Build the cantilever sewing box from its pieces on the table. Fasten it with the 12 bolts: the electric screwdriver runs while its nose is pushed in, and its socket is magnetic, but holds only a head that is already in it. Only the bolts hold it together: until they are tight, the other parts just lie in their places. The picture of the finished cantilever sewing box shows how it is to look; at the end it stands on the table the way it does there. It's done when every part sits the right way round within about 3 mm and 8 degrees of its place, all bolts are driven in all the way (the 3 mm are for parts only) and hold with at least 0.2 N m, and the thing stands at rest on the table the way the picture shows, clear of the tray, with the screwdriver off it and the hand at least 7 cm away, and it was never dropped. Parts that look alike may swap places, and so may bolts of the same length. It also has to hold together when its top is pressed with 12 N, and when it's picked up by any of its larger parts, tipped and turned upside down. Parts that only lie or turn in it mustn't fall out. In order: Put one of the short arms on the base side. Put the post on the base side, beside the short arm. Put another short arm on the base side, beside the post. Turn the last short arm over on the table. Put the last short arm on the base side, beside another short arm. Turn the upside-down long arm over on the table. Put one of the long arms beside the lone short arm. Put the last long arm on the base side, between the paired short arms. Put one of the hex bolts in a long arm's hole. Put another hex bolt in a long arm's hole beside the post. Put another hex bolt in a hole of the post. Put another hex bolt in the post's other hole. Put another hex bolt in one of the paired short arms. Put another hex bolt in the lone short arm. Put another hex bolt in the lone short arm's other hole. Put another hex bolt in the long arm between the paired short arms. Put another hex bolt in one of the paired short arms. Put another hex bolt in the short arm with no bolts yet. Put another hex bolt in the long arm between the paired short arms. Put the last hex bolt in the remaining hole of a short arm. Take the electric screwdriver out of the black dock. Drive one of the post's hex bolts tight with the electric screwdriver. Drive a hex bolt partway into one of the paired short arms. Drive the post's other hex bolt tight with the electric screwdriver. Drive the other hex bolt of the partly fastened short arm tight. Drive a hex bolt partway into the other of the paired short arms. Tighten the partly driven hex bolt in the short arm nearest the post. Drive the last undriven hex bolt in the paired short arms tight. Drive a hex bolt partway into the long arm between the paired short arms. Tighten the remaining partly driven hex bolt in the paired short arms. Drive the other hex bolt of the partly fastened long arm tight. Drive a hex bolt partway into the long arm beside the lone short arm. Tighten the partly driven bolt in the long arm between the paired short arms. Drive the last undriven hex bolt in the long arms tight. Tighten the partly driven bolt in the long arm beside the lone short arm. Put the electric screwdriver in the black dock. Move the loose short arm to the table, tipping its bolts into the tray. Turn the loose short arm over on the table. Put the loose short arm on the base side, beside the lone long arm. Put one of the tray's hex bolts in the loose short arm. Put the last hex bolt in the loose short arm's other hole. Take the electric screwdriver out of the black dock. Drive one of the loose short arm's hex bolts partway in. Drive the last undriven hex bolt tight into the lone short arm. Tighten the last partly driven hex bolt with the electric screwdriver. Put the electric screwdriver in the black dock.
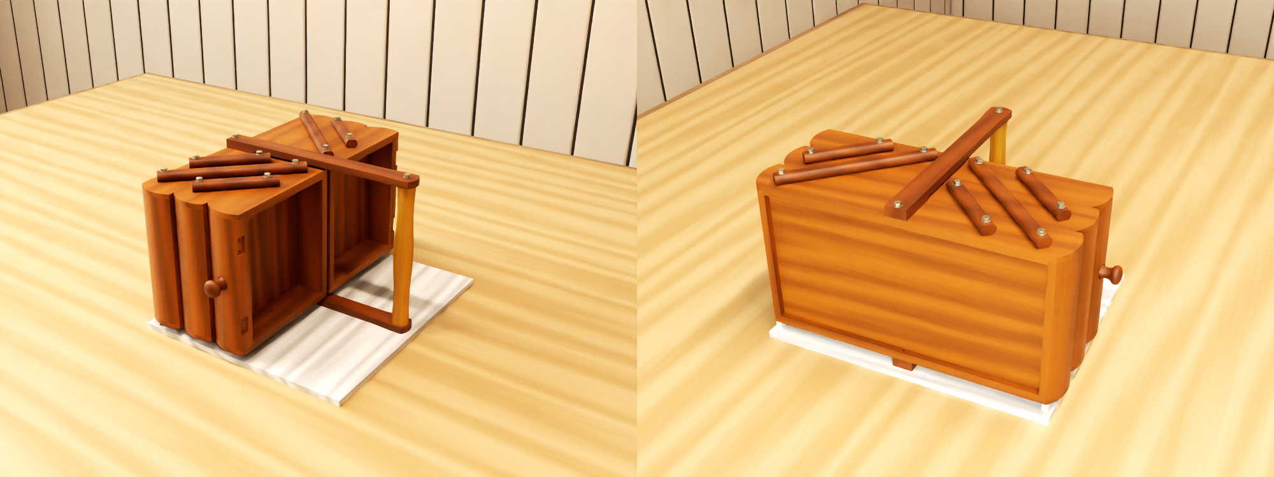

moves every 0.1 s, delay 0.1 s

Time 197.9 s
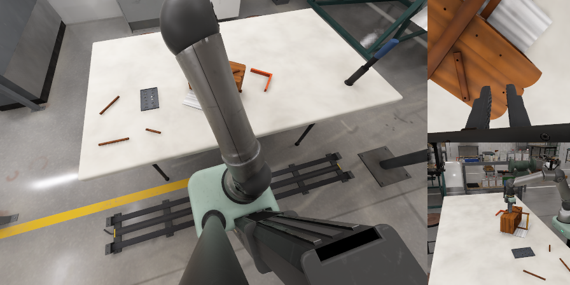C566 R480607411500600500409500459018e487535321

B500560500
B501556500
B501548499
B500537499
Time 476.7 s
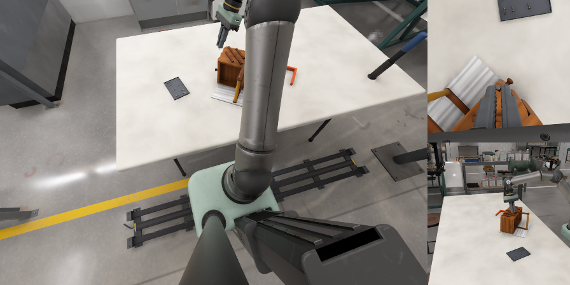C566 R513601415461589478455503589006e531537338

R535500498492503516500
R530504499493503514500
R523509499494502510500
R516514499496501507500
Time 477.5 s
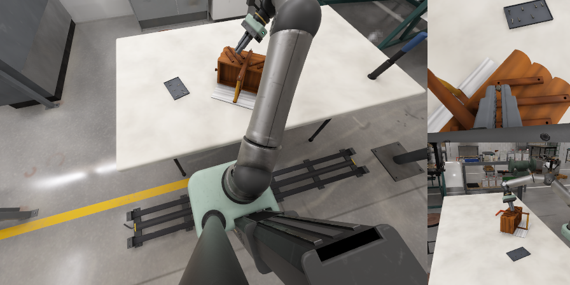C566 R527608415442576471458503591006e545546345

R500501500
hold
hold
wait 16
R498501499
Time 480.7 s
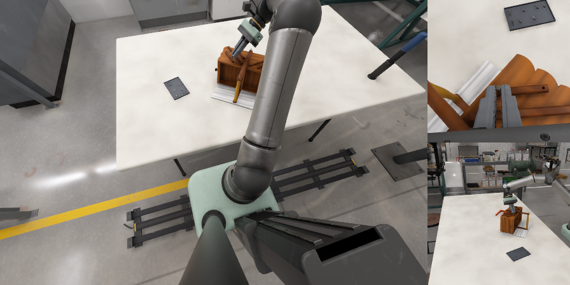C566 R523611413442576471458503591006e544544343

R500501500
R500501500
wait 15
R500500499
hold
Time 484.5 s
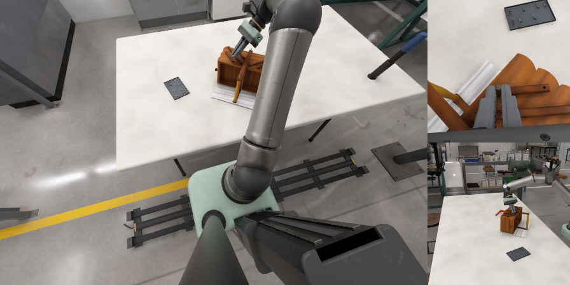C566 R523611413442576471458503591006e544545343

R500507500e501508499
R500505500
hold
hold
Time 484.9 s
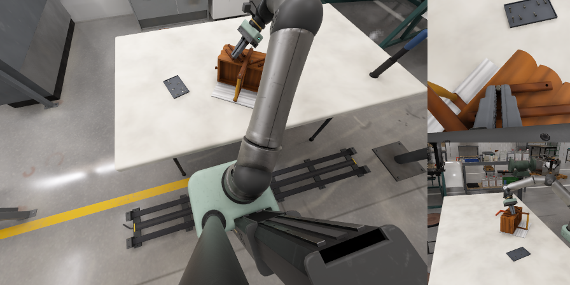C566 R523611413442576471458503591006e544544343

hold
hold
hold
hold
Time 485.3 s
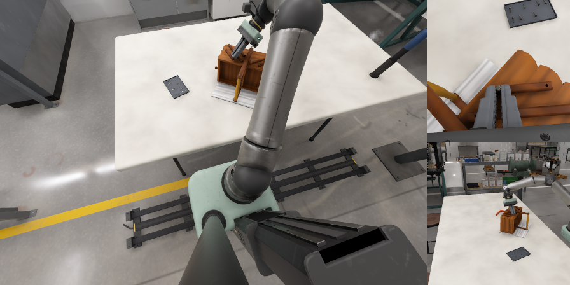C566 R523611413442576471458503591006e544544343

hold
hold
hold
hold
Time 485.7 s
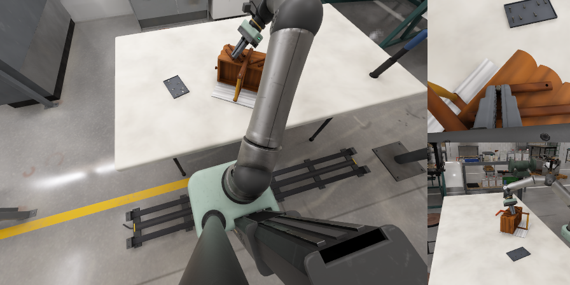C566 R523611413442576471458503591006e544544343

hold
hold
hold
hold
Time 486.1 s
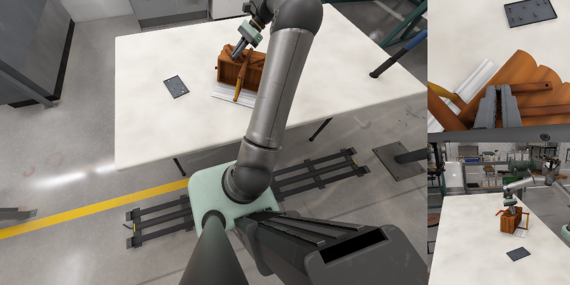C566 R523611413442576471458503591006e544544343

hold
hold
R500500500500500500514
R500500500500500500507
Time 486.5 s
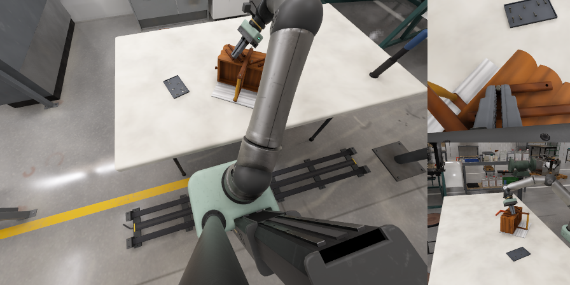C566 R523611413442576471458503591020e544544343

hold
hold
hold
hold
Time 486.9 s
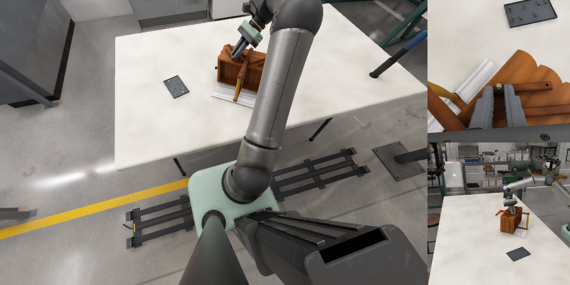C566 R523611413442576471458503591013e544544343

hold
hold
hold
hold
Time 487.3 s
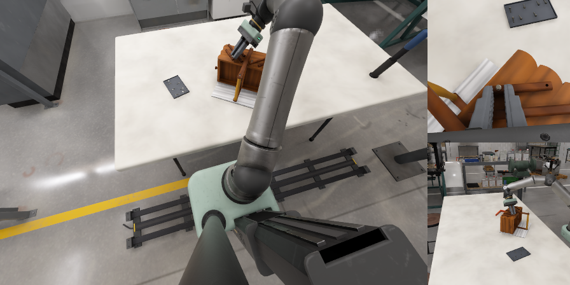C566 R523611413442576471458503591013e544544343

hold
hold
hold
hold
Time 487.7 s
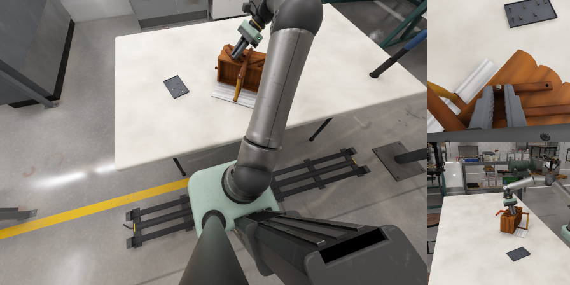C566 R523611413442576471458503591013e544544343

hold
hold
hold
R500498500
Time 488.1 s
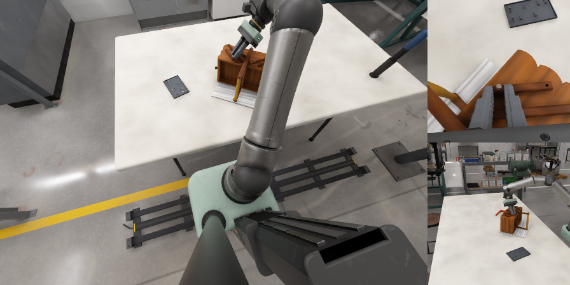C566 R523611413442576471458503591013e544544343

R500494500
R500491500e499491500
hold
hold
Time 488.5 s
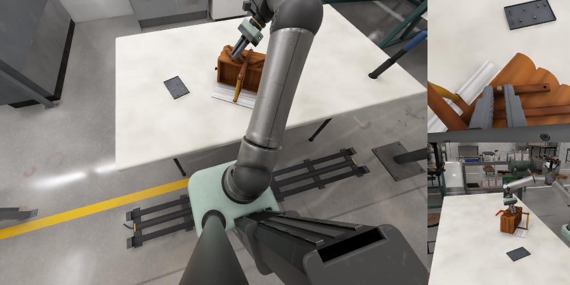C566 R523611413442576471458503591013e544544343

hold
hold
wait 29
R500498500
R500491500
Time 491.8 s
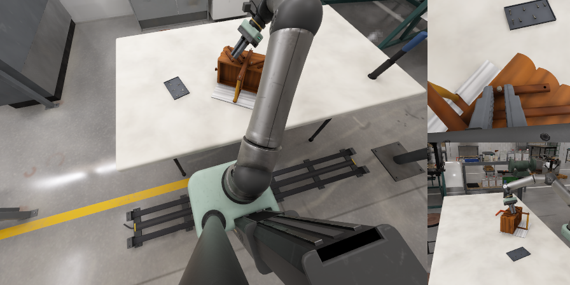C566 R523611413442576471458503591013e544544343

R498484499500500499500
R494480498501500497500
R487481496503500493500
R476488492506499487500
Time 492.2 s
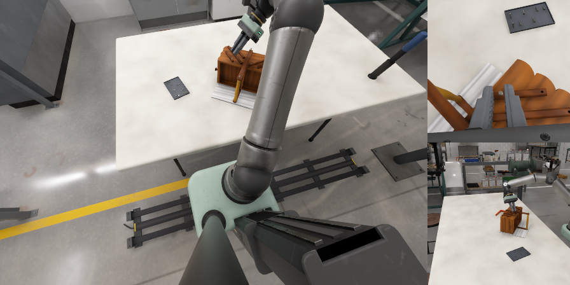C566 R520603412446579473459503591013e541540340

R466495490508499483497
R460503489509499480507
R460509489510499478500
R459511489511499478500
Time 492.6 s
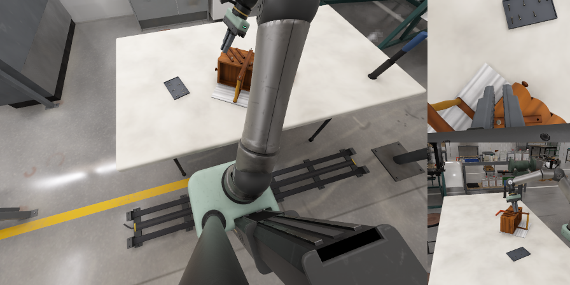C566 R506603408468593482458503591010e527530328

R460512488511498479500
R460514488510498479500
R460515488510499480500
R461517489511499480500
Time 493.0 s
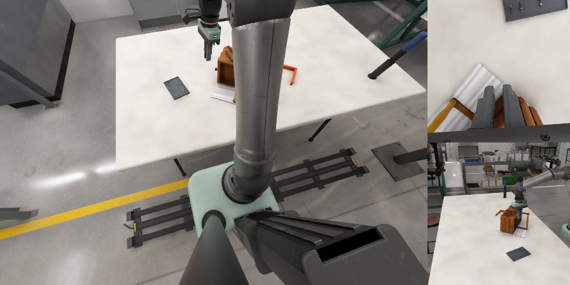C566 R488609402499600497457503590010e512526320

R462518489511498480500
R461521490510498481500
R462523490510499481500
R464526490510499482500
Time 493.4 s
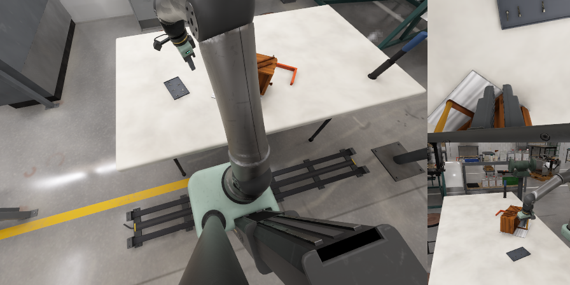C566 R471618398528595513455501589010e496530318

R465528490510498483500
R469530492509498484500e459526503
R472531493507499486500
R479531495506499489500
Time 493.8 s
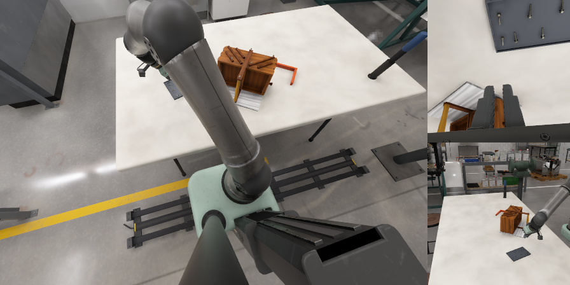C566 R455632393552581527453500588010e478541318

R485529496505499492500
R491526497503500495500
R495523498501500498500
R498518499501499499500
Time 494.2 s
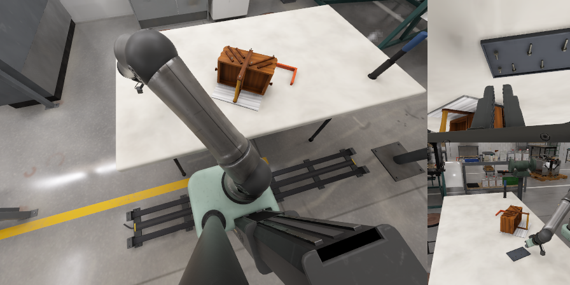C566 R450644392559574532453500588010e468550319

R500513499
hold
R500502500
hold
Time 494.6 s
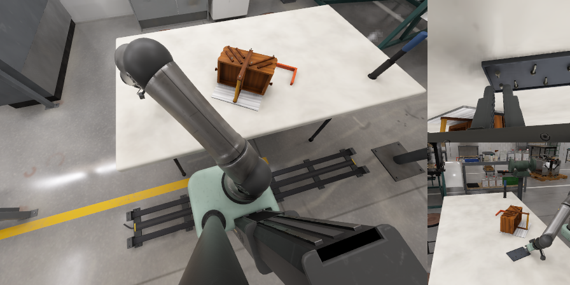C566 R450648392559574533452500588010e467552319

hold
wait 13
R500501500500502500500
R499503500500503500500
R499504500500503500500
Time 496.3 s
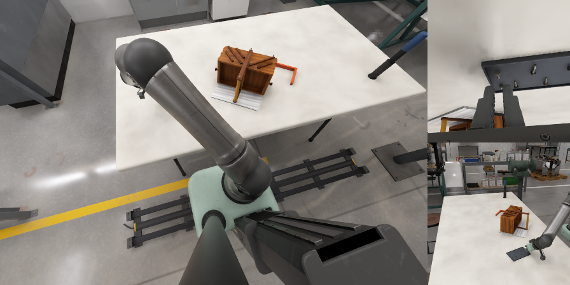C566 R450648392560574531454500589010e466553320

R500504500500503500500
R500504500
R500504500500501500500
R499503500
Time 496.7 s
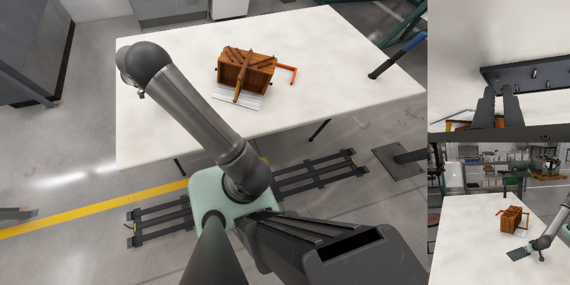C566 R450650392561574529457500590010e466554321

R499502500
R500502500
R500502500
R500501501
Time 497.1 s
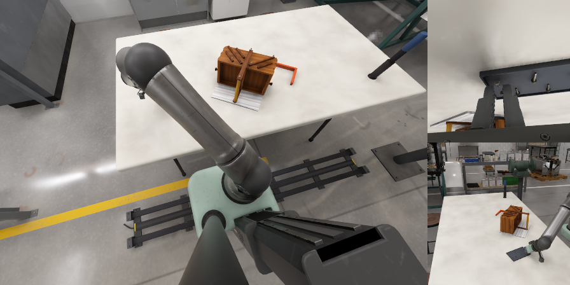C566 R450651392561574529457499590010e465555321

R499500502500501500500
hold
R499500501
R499501501
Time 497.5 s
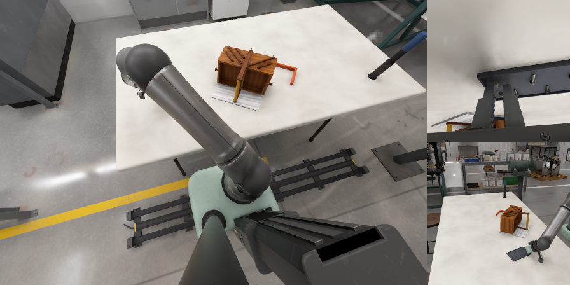C566 R449651392561574529458500591010e465556321

hold
R500502500
R500502500
hold
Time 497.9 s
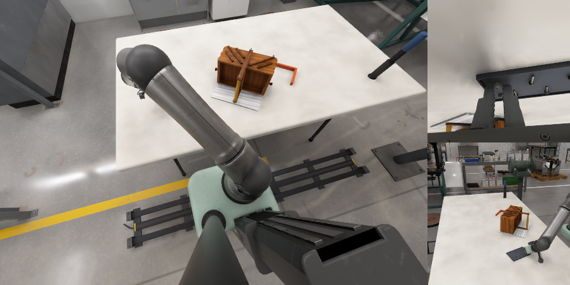C566 R449651392561574529458500591010e465556322

R500501500
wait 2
R500501500
hold
R500501500
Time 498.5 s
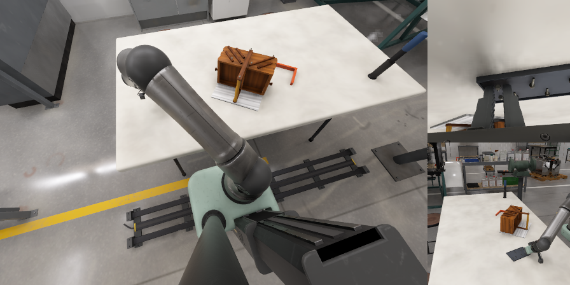C566 R449652392561574529458499591010e464557322

hold
R500501499
hold
R500502499
R500503500
hold
R500500500
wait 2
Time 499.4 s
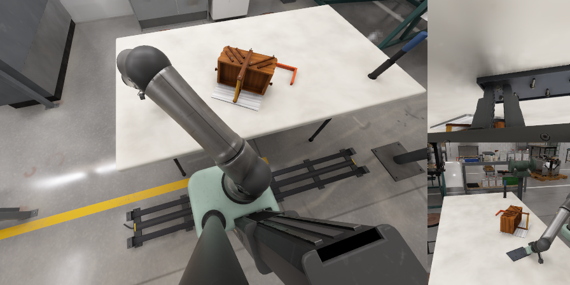C566 R449652392561574529458499591010e464557322

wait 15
R500500500500500500490
hold
hold
hold
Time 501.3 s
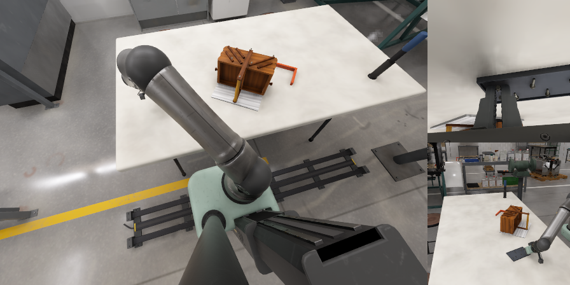C566 R449652392561574529458499591006e465557322

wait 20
R500496500
R500488500
R502480500499500501500
R504474501499501501500
R510469501499504503500
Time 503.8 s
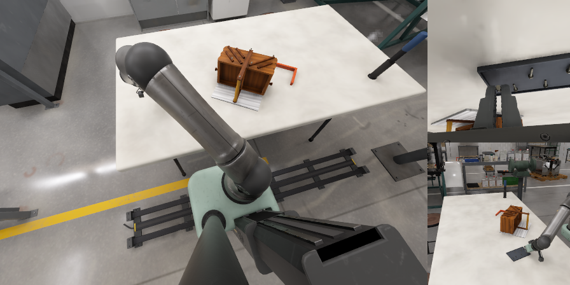C566 R450646392560575528458500591006e467552320

R517466499498507506500
R526466499497510508500
R533468499496512510500
R537471499496513512500
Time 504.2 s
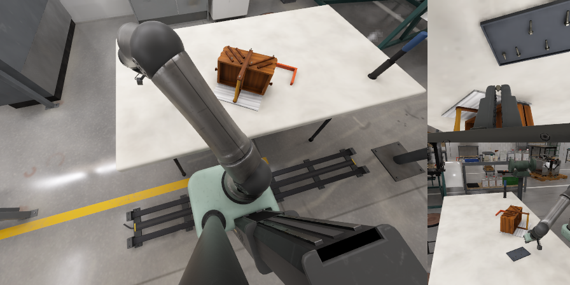C566 R458631392555581519469499595006e479540319

R539474499497514513500
R539478500498515513500
R539480500499515514500
R540480501499515515500
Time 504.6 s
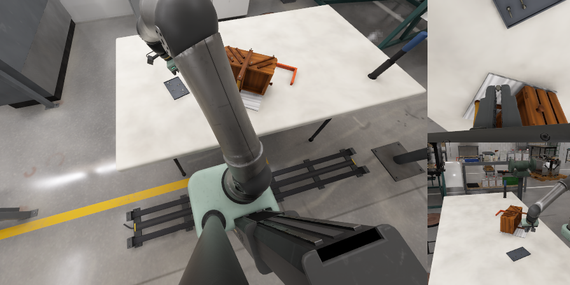C566 R478619392538592504493499600006e496530317

R541481502500516515500
R542483502501516514500
R543485503502516514500
R543486503503516515500
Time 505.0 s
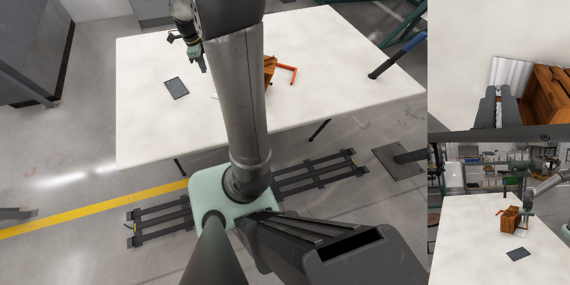C566 R496612393517599498518498598006e510523312

R543487503504516515500
R543487503505516514500
R543487504506517514500
R545488504507517514500
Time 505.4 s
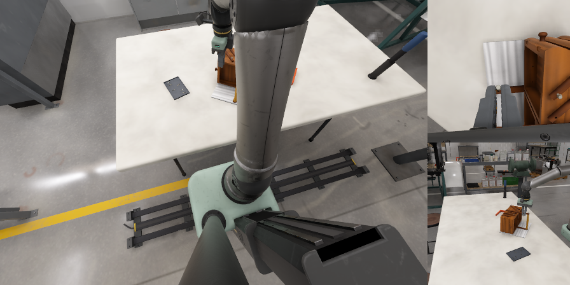C566 R513607395497600503539498592006e521519306

R546490506508516513500
R545491507509517512500
R544491507510517512500
R545493506511517512500
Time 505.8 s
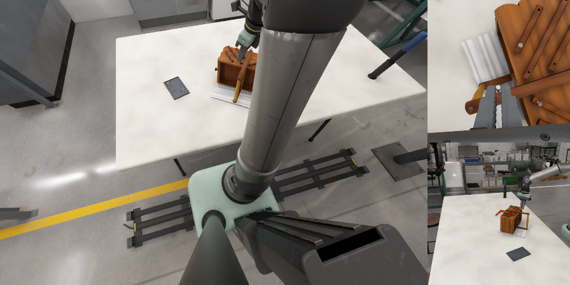C566 R533602397480596519562498578006e529517301

R546495507511517511500
R546497506511516510500
R545499506512516509500
R541503506511515507500
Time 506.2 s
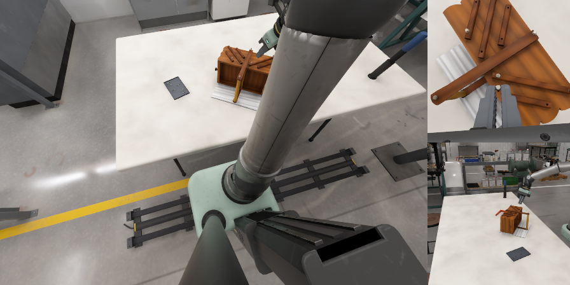C566 R553600400472587540580498560006e534516300

R536506505510512506500
R528509504508510504500
R520512502506508503500
R512514501504505502500
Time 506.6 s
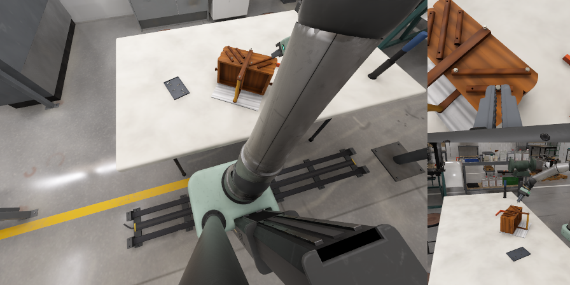C566 R567603402474578557589498545006e537517302

R506513500
R501509500
R500504500
hold
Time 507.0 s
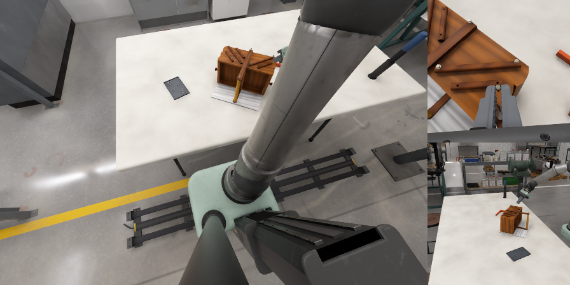C566 R570608402474576559591498542006e539518304

hold
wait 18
R499501503
R498502505
R497503506
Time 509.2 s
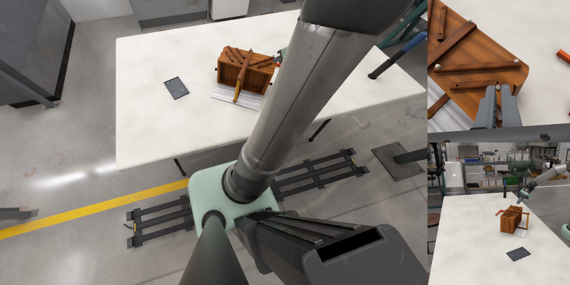C566 R570608403474576559591498542006e539518305

R496502505
R497502504
R499503503
R500503503
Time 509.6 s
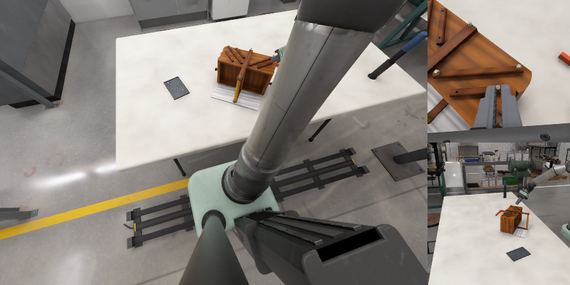C566 R568609405474576559591498542006e538519307

R500502502
R499501501
R499501500
R500501500
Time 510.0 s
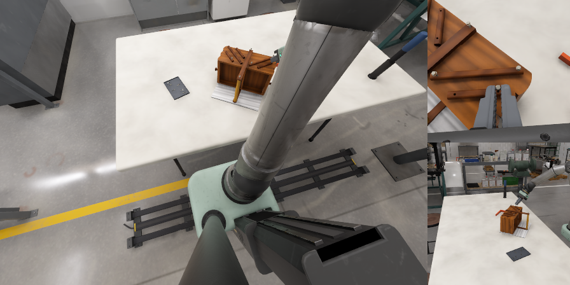C566 R568610406474576559591498542006e539519307

R500501500
R500501501
hold
hold
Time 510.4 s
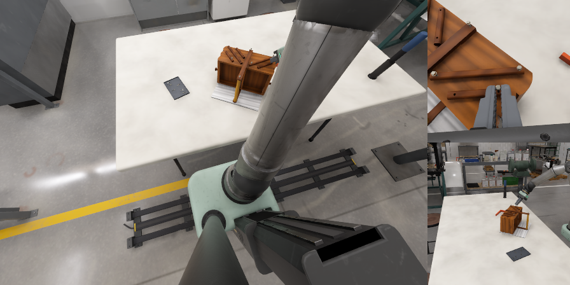C566 R568610406474576559591498542006e539519308

hold
hold
hold
hold
hold
hold
hold
hold
hold
hold
hold
hold
hold
hold
hold
R500500499
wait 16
R500501500
R500503500
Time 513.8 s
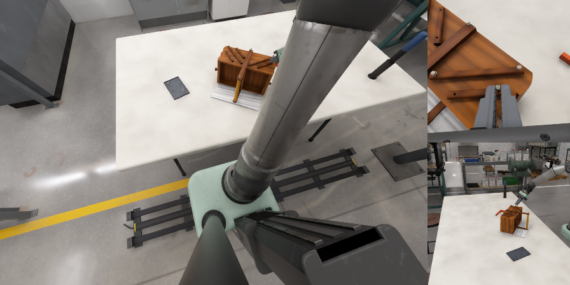C566 R568610406474576559591498542006e539519308

R500505500e502505499
R500507500
R501506500e500508499
R500504500
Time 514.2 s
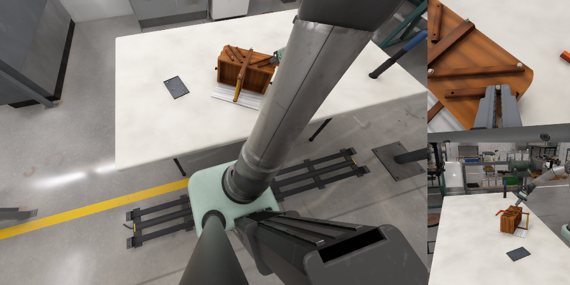C566 R568611406474576559591498542006e539520308

hold
hold
hold
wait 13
R499500500500500500514
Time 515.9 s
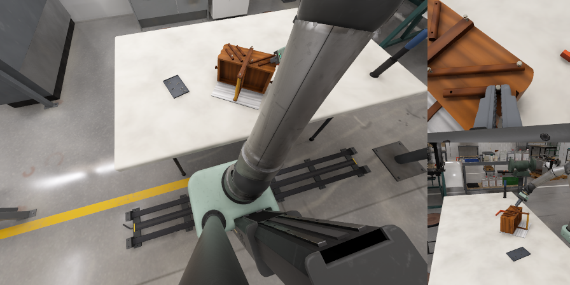C566 R568611406475576560591498542006e539519307

R499500500500500500507
hold
hold
hold
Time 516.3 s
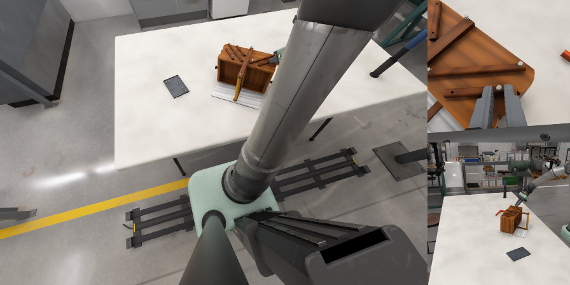C566 R568611406475576560591498542013e539519307

hold
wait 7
R500499500
R500495500
R500490500e500491500
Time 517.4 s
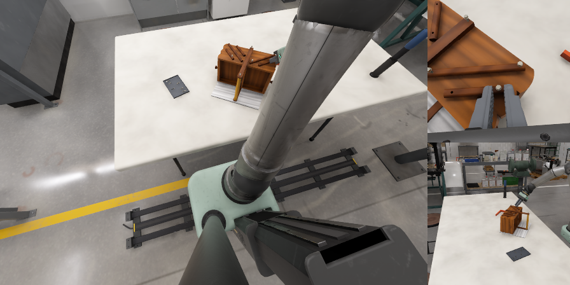C566 R568609406475576560591498542013e539519307

R500490500
hold
hold
hold
